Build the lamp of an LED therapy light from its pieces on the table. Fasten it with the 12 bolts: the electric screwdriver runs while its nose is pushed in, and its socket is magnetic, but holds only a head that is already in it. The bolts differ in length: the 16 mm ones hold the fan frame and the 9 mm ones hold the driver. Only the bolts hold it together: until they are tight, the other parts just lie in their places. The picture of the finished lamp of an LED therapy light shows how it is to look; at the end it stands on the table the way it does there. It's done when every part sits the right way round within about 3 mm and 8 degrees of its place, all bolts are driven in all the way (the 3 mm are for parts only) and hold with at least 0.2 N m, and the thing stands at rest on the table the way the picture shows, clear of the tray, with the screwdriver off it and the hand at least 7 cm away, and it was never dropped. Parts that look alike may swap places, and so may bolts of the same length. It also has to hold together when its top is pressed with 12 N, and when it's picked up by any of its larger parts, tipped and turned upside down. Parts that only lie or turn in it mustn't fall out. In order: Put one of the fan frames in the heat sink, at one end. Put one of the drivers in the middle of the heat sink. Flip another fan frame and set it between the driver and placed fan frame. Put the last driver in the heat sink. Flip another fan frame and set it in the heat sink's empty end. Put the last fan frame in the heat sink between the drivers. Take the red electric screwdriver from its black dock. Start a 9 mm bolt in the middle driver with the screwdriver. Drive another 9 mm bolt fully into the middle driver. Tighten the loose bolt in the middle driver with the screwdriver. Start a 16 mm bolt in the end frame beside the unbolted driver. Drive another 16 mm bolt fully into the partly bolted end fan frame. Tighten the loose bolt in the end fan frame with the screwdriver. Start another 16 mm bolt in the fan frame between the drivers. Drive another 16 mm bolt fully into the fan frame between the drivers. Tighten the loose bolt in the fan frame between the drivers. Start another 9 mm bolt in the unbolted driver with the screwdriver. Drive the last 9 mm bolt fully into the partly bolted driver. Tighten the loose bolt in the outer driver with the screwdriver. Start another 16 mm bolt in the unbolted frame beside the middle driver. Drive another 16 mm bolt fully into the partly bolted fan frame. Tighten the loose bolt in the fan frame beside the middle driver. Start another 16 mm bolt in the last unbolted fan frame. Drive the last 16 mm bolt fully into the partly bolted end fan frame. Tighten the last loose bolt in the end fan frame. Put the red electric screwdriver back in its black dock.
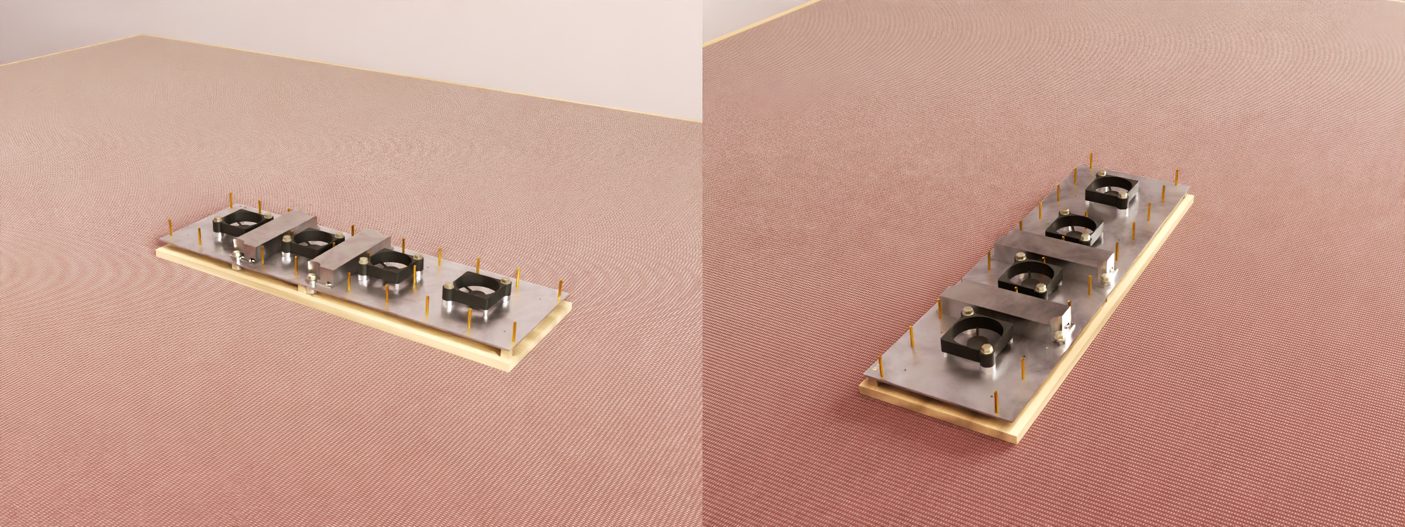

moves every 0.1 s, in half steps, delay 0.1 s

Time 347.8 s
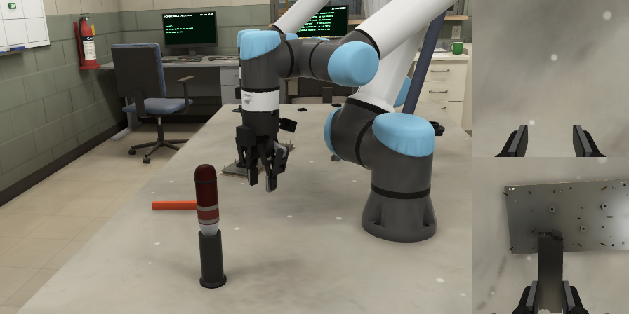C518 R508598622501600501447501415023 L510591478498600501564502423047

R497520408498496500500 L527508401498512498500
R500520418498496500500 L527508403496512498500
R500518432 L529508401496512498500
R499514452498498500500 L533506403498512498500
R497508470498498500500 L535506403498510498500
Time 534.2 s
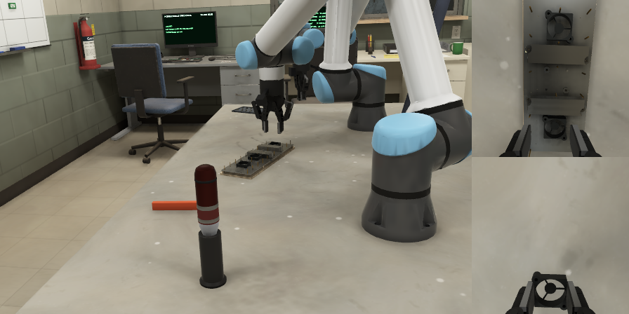C518 R565598757500600500517500402032 L523595610500600501411500546041

R467486407498542500500 L479472407498496498500
R465484405498544500500 L479470405498496498521
R465488403498542500500 L479470401498496500500
R465490399498542500500 L479472399498494500500
R467490397498542500500 L475472399
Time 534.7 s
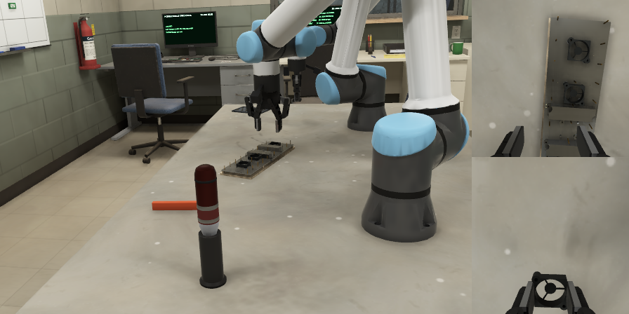C518 R556595731500600500478500402032 L518587584500600501409500542062

R467490395500544500500 L471472397498496500500
R469494395498544502500 L473472401498496500500
R471496395498542502500 L477470403498494500500
R471500401498542502500 L481470401
R469504401498542500500 L481470395496496500500
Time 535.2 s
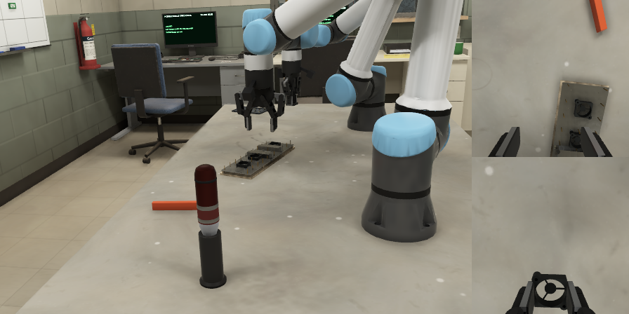C518 R548593702500600501441501419032 L511579557500600502407500538062

R463504399496544500500 L479468393496494500500
R459502397496544502500 L477468395
R461502395498542502500 L475468397498496500500
R465504395498542502500 L473472397498494498500
R467506397498542502500 L473474399498494498500
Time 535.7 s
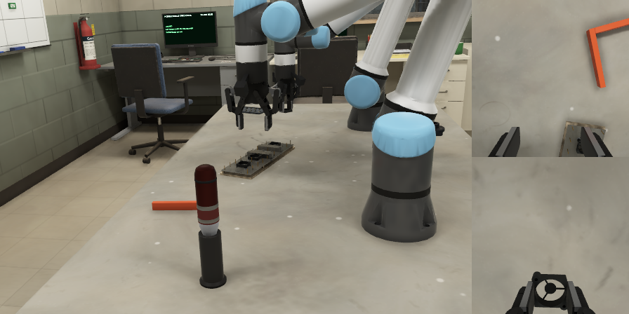C518 R539594675500600501414501449032 L506571528500600502406499534062

R467508399498544502500 L473474401496496500500
R467510399496544502500 L471474405496496500500
R465512397496542502500 L471472405498496500500
R467514401498542500500 L477472405498496500500
R465514401498544502500 L479472401498494500500
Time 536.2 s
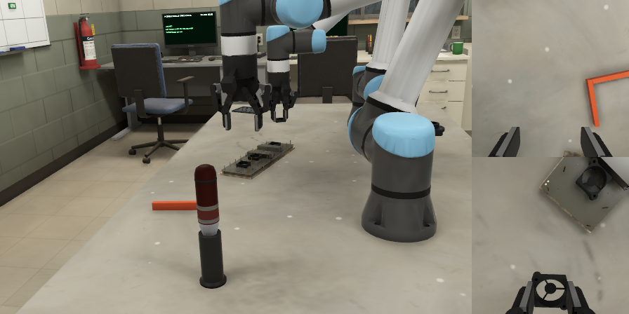C518 R531596650500600501401500484032 L499565505500600501405500530062

R465516403496542502500 L479472399498494498500
R465518401496542502500 L477472399498496498500
R465520401496542502500 L475470401498496500500
R465520403498540502500 L475468401498496500500
R467518415498536500500 L475468399498494500500
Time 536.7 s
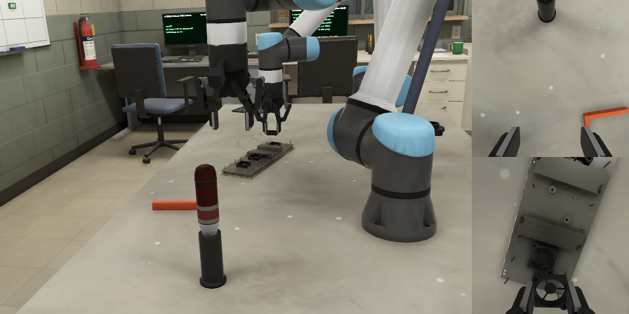C518 R522601621499600501404499528032 L493556475500600501403499526062

R474516431496530500500 L475470399
R480514449496522502500 L475472401498496498500
R485510462498514502500 L477470401498494498500
R489506478 L479474405
R494502490498502500500 L481480411498496500500
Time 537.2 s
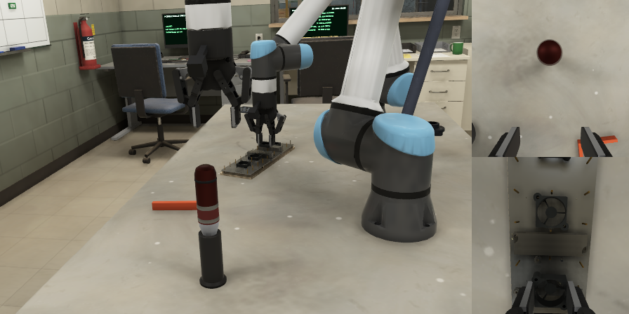C518 R516604606499600501412499548032 L487548448500600501402500521062

R498500498498502500500 L484484426
L488490444498498500500
L493506468498498500500
L498522486
L500530496
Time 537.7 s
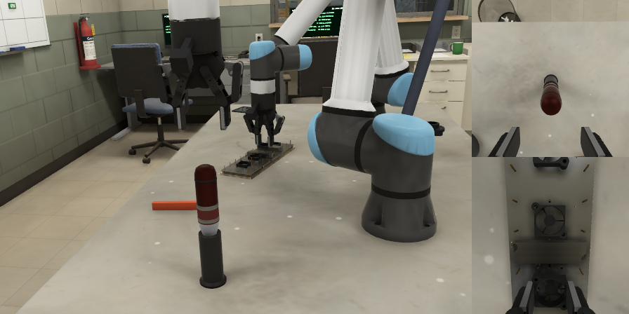C518 R516604606499600500413500549032 L484546433500600500402500519062

L502532500
L500526500
L500520500
L500510500
L500504500
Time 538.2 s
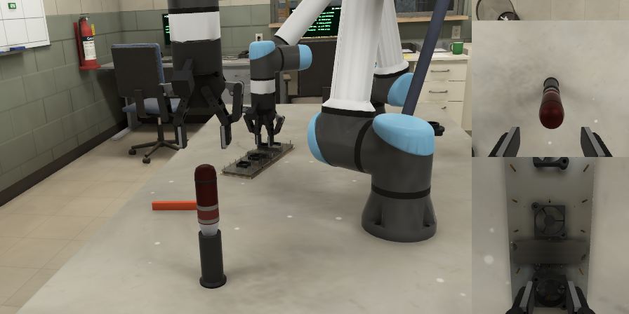C518 R516604606499600500413500549032 L484553432501600500402501519062

hold
hold
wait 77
R500502498 L498502502
R500504498 L498504502
R500510498500498500500 L498518502
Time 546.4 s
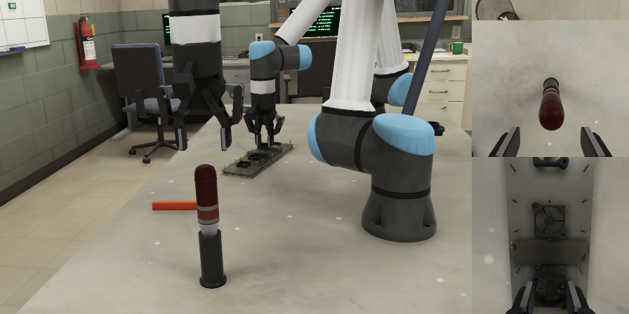C518 R516605605499600500413500549032 L484554432500600500402500519062

R500514498 L498534500
R500516498500498498500 L500550500
R500514500500498498500 L502558500
R500510500 L500560500
R500504500500498500500 L500554500
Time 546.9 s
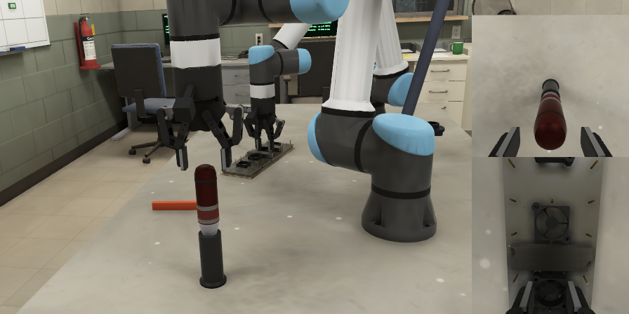C518 R516608605501600500412500548032 L484564433501600500402501519062

L500542500
L500530500
L500518500
L502508500
hold
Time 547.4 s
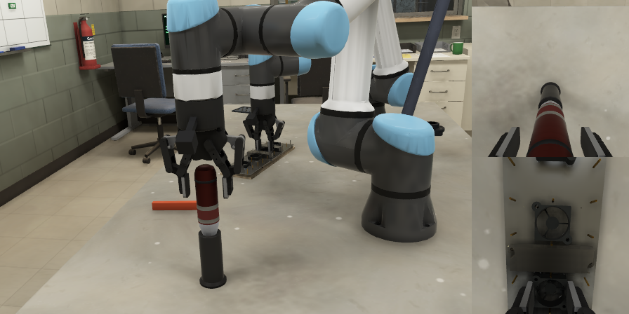C518 R516608605500600500412500547032 L484574432501600500402501519062

L500500500500500500460
L498500500500500500460
L500500500500500500460
L500502500500500500490
L500502500500500500490
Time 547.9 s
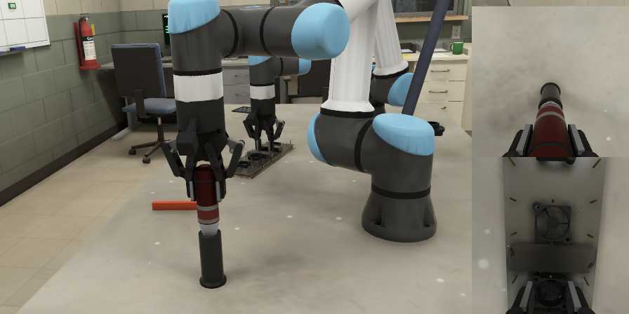C518 R516608605500600500412500547032 L484575432500600500402500519037

L500502500500500500490
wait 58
R500502500500500500509
hold
hold
hold
hold
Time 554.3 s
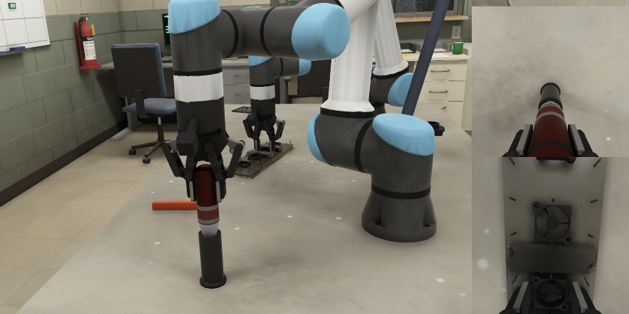C518 R516609605500600500412500547041 L484575432500600500402500519037

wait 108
R500496500
R500492500
R500480500
R500464498
R500454502500498500500
R498458510500496500500
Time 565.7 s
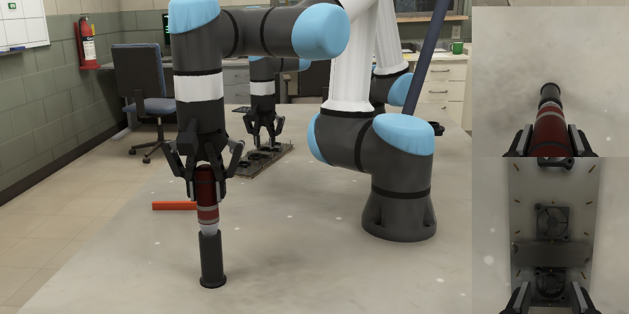C518 R516603605500600500412500547041 L484575432500600500402500519037

R497466526500488500500
R497478544500476500500
R496484566500464500500
R495486588502454498500
R493486602502448500500
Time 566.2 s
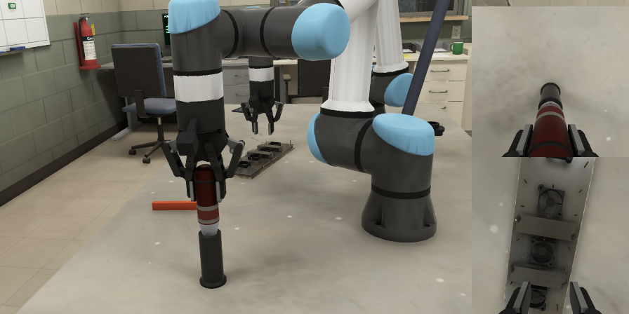C518 R515596615500600499405500530041 L484575432500600500402500519037

R491488610500446500500
R491490608500446500468
R493492606502446500500
R495492602502446500500
R495494600502446500500
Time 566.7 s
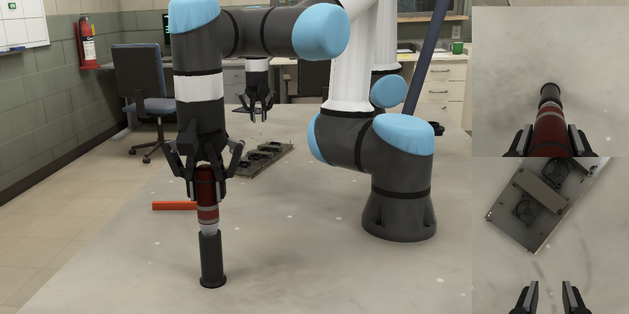C518 R513592646500600499403500476007 L484575432500600500402500519037

R493498602502446500500
R493502606502444500500
R491504606502446500500
R491504606502446500500
R493504606502444500500
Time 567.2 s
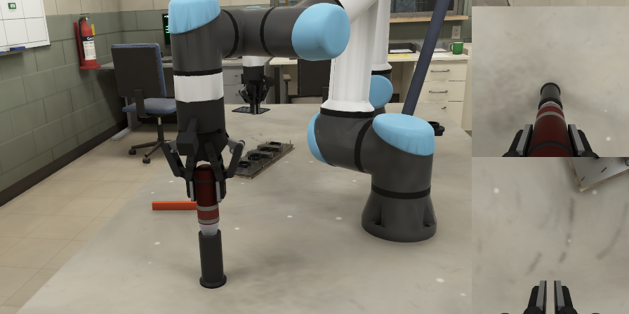C518 R511592671500600498424499435008 L484575432500600500402500519037

R495500602502446500500
R495502602502446502500
R493508602502446502500
R491512602502446500500
R487514608502444500500
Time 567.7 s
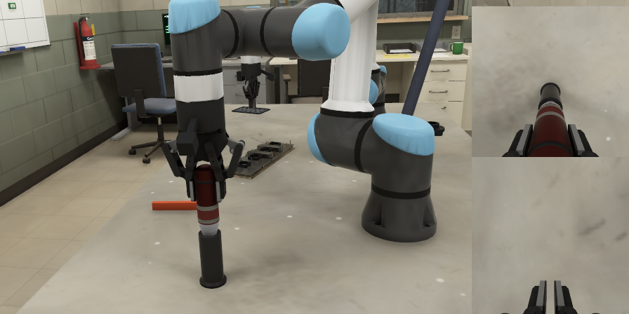C518 R510593699500600498466498406008 L484575432500600500402500519037

R487512606502446502500
R491514606502446500500
R493514602502446500500
R493512600502446502500
R493514602502444502500
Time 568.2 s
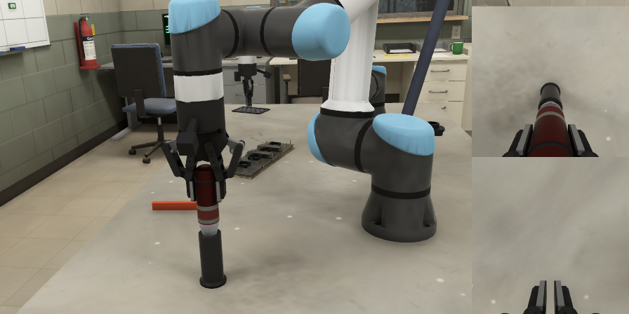C518 R507597730500600498523498403008 L484575432500600500402500519037

R495516604502444502500
R495520602502448502500
R493520600502448502500
R491520592502452500500
R488518582502458500500
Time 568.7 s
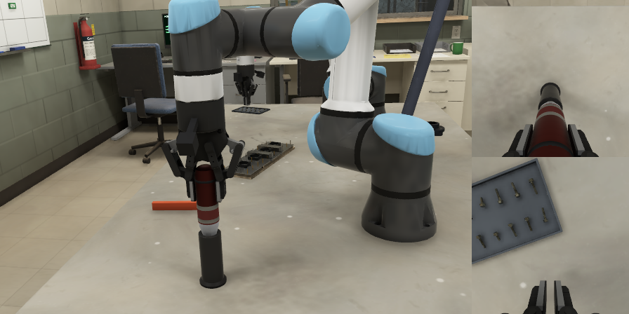C518 R505602758500600498567499426008 L484575432500600500402500519037

R490516566500466502500
R495512544500476502500
R497508526502486500500
R496502512502492500500
R498500506
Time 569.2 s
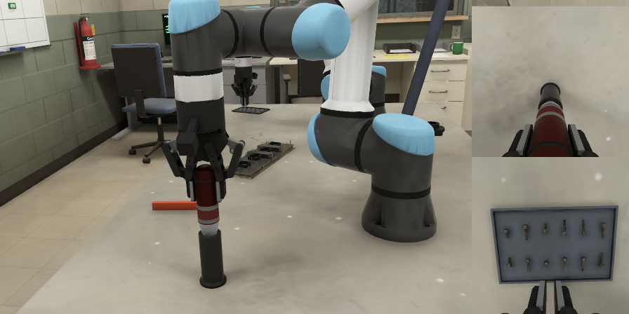C518 R504605772500600498583499444008 L484575432500600500402500519037

R500500502
hold
hold
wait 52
R500502502
R500508504
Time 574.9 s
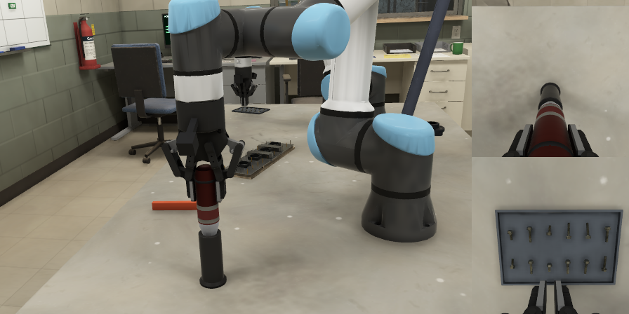C518 R504605772500600498583499445008 L484575432500600500402500519037

R500516502
R500522500
R500524500
R500522500
R500514500
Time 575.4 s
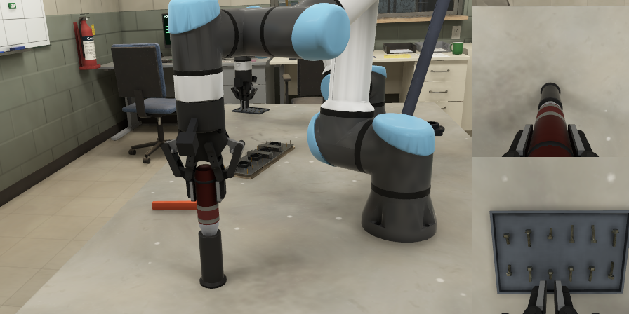C518 R504610772500600498583499445008 L484575432500600500402500519037

R500508500
R500506500
hold
R500502500
hold
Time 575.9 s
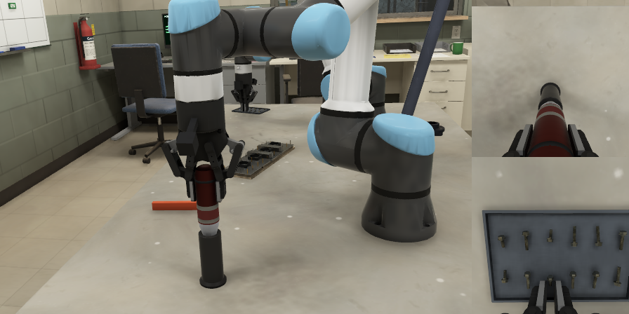C518 R503612772500600498583499445008 L484575432500600500402500519037

R500502500
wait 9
R500502500500500500497
hold
hold
hold
hold
hold
hold
hold
hold
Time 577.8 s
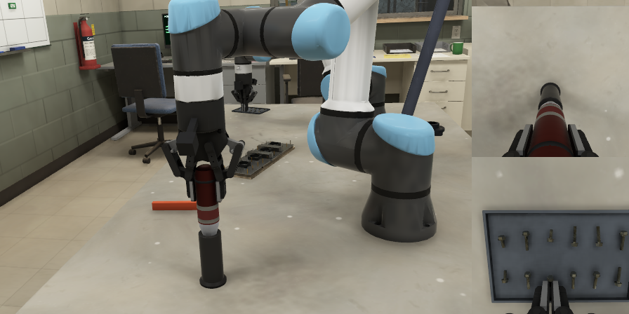C518 R503612772500600498583499445002 L484575432500600500402500519037

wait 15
R500498500 L500498500
R500494502 L502494500
R500480502 L500478502
R500466500 L500454504
R500458494 L498428504
R500460486498504498500 L498406502
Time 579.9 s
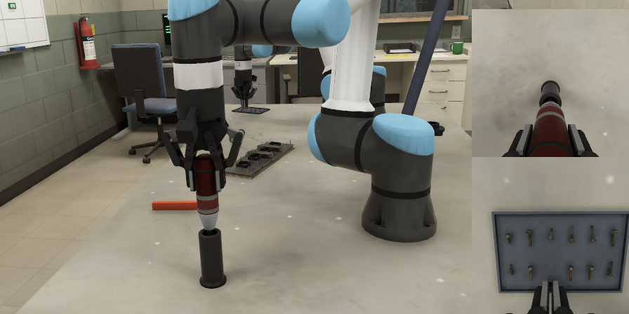C518 R503607773500600499583499445002 L484568433500600500402500519037

R499464470494510496500 L500396500
R496472448488518490500 L500404500
R494476426486526486500 L502422514
R491478408481532483500 L505450534
R491478398479536481500 L506472556500502500500
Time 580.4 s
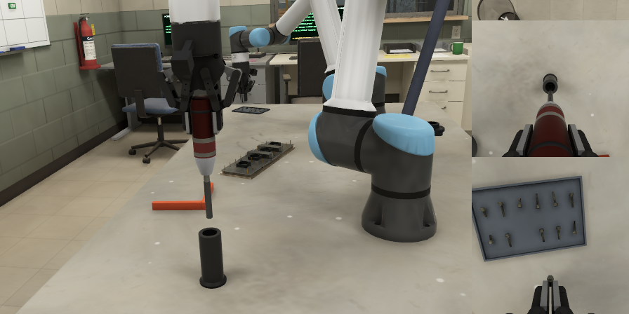C518 R503599759506599490573488433002 L484545435500600499402500519037

R493476392479536477500 L508478578
R495478392481536475500 L511478592500502500500
R497482390481536473500 L509476600500504500500
R497482392483536472500 L507476602502504500500
R495484394483534472500 L505478602
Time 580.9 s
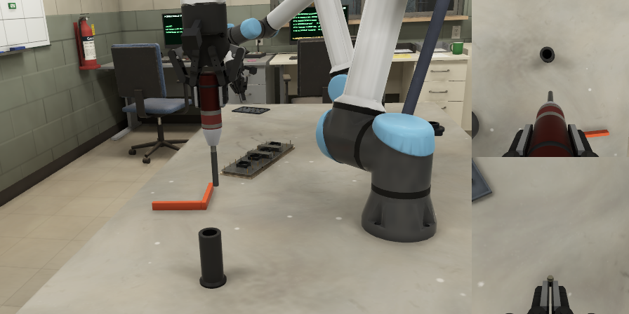C518 R501593730521593469542463417002 L486539459500600498402501521037

R495484392483534470500 L505480606502502500500
R495484396485532468500 L505482604502504500500
R495484394487532466500 L507486604502504500500
R495488398487532464500 L509490604502504500500
R495492396487530464500 L513490608
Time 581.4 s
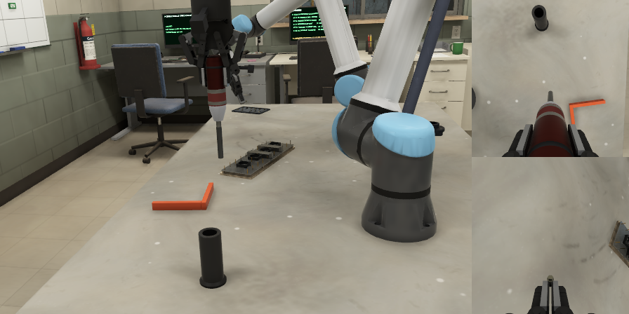C518 R500588698535579449498447415002 L488535490500600499403501524037

R495494394489528464500 L513490610502502500500
R495494390489528462500 L513492612504504500500
R497498394491526460500 L513492610
R497502394491524460500 L513492608502502500500
R493500388493524458500 L511494608502504500500
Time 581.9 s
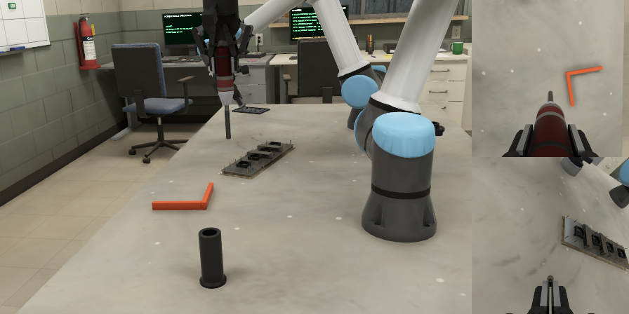C518 R500587672545563436463448423002 L492533516501600499404501526037

R491500392493522458500 L509494606
R491502396493520458500 L507494604502502500500
R491506398495520456500 L507498602502504500500
R493508396495518454500 L507502606
R493508398495516456500 L505504606502502500500
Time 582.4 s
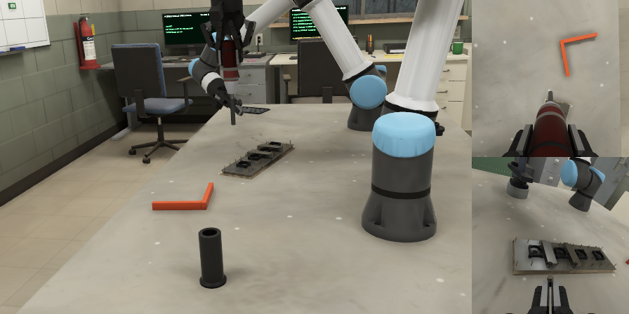C518 R497587641553538424430470436002 L494533547500600499404501530037

R493506396495514456500 L503502610502504500500
R493506406495510460500 L503502606
R496510416497508464500 L505506608504504500500
R496510434497508472500 L507508606
R495508452497506480500 L509508608502502500500
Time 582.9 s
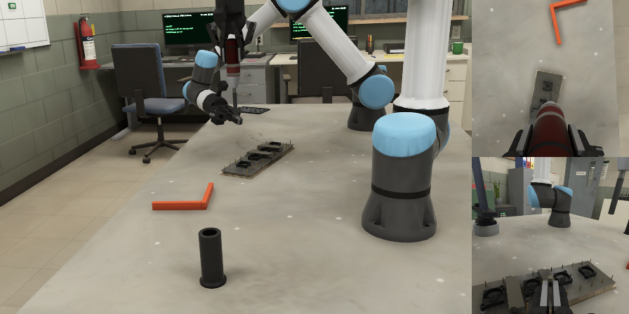C518 R496589619556519419419494442002 L496534574500600499405500532037

R495506470498504486500 L507510606502502500500
R498502484 L505514604502504500500
R500502494 L503514598
R500502498500500498500 L502512584
L502508562502502500500
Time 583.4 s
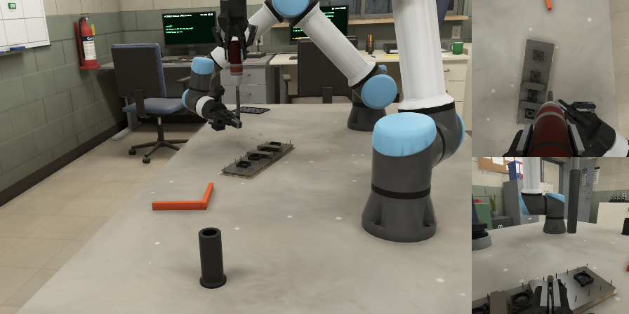C518 R496590613556514418417500444002 L497537601500600499406500534037

R500500500 L503506546
L503502530
L500498516
hold
hold
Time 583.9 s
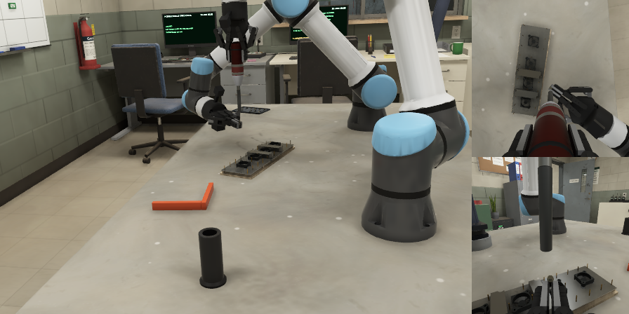C518 R496590613556513418417501444002 L498539611500600500406500535037

L500498500
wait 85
L500502500
L498514498
L498522496
L498522494
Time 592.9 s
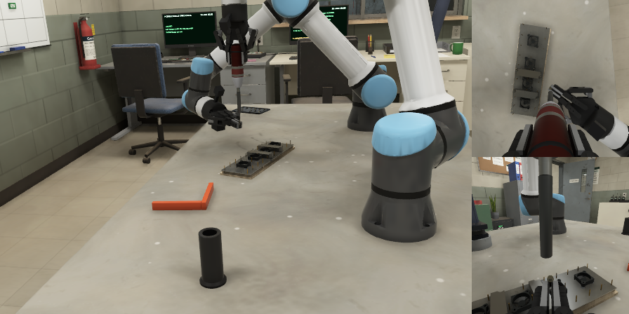C518 R496590612556513418417501444002 L498542610500600500406500535037

L500516496
L500512498
R500498500 L500508498
hold
hold
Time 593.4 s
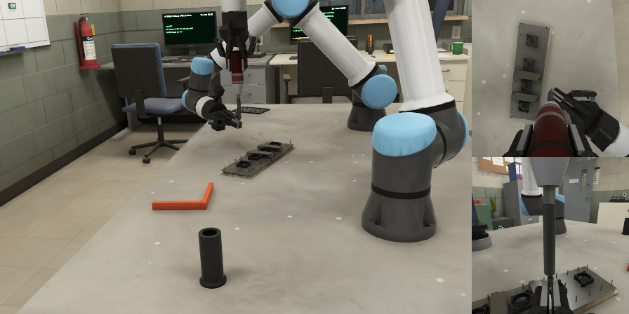C518 R496590612556513418417501444002 L498545610500600500406500535037

L500498500
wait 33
L500500500
L500502500
L500504500
L500506500
L500506500
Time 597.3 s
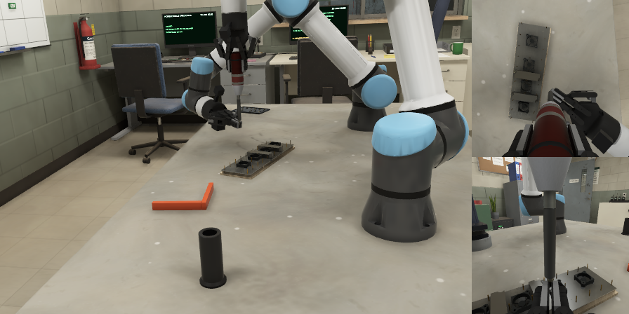C518 R496590612556513418417501444002 L498546610500600500406500535037

L500508500
L500510500
L500512500
L500510500
hold
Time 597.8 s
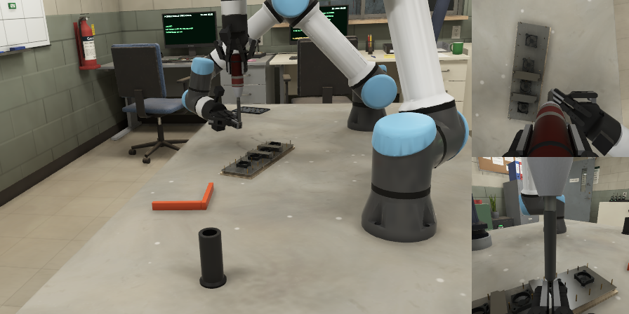C518 R496590612556514418417501444002 L497548610500600500406500535037

hold
hold
L500502502
L500498502
R500500498498500500506 L500496502
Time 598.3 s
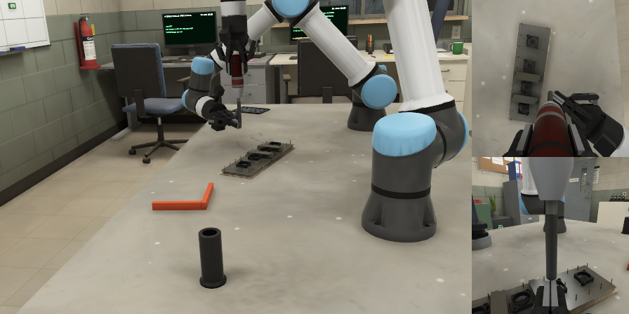C518 R496590613556514418417501444000 L497548609500600499406501535037

R500498500
L500498502
hold
hold
hold
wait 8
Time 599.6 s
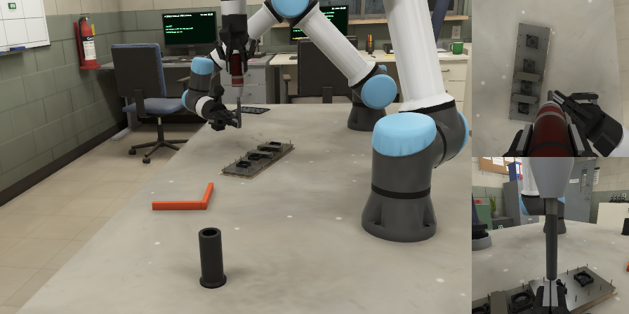C518 R496590613556513418417500444000 L497547610500600499406501535037

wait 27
R500500498500500500506
hold
hold
hold
hold
hold
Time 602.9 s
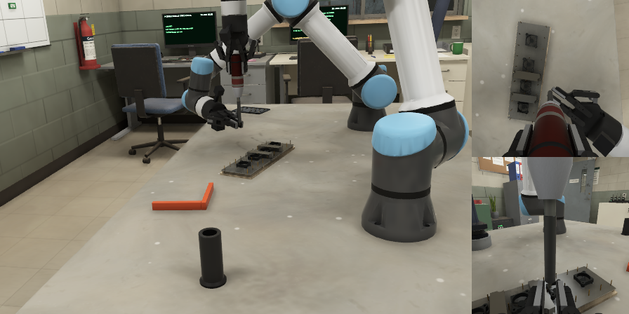C518 R496590612556513418417500444012 L497548610500600500406500535037

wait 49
R500500502 L500496500
R498498504 L498494500
R492496512 L500490500
R487496522 L502486500
R483494531502500500500 L506488496
R485494536504500500500 L514498490
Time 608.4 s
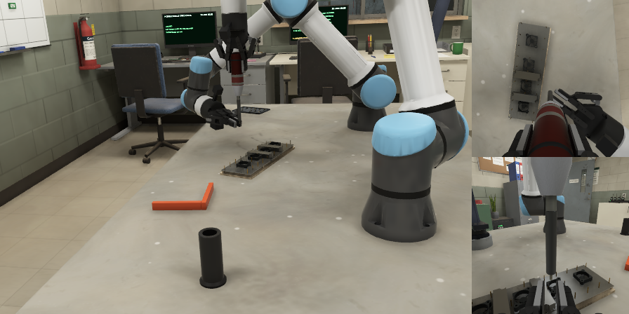C518 R493589616556514418417500444012 L498546610500600500406500535037

R491496544510500498500 L525512479
R502496556516502498500 L541528465
R510492572524504497500 L555538452
R513492588530504495500 L562544444
R513492598534506495500 L558542442498502500500
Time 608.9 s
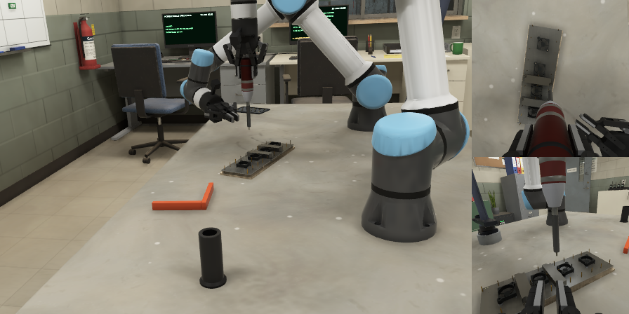C518 R493588632554524420416510447012 L508553601500600500406500535037

R517496604534506497500 L551538450
R519498605536508497497 L539530463
R515500604536508497506 L525520479
R513498604534508497500 L514512492
R513500606534510497500 L508510498
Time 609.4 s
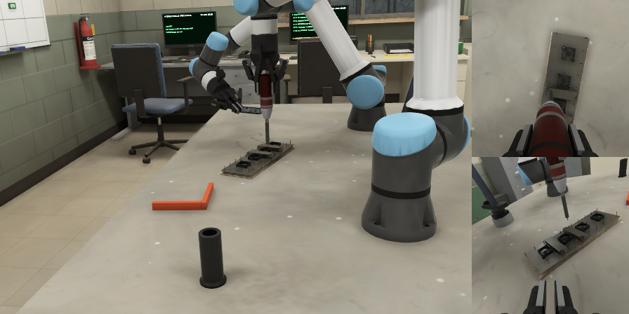C518 R497587657550544426413527458008 L518561591500600500407500536037

R515502606534512499500 L504508500
R513506602534512499500 L502506500
R513508602534512499500 L500502502
R513508600534512499500 L500500502
R513506600532514501500
